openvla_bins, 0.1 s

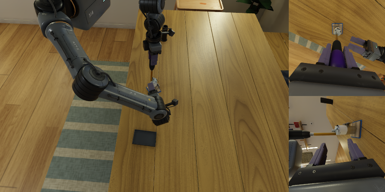R 43 -32 1014, -13 -59 80, 31 74 60, 60. L 41 -179 951, 0 58 82, 24 79 -56, 35. Base. Camera 918, 0 -58 -81

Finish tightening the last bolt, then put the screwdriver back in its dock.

128 128 128 128 128 128 162 128 130 130 128 128 128 68 128 128 128
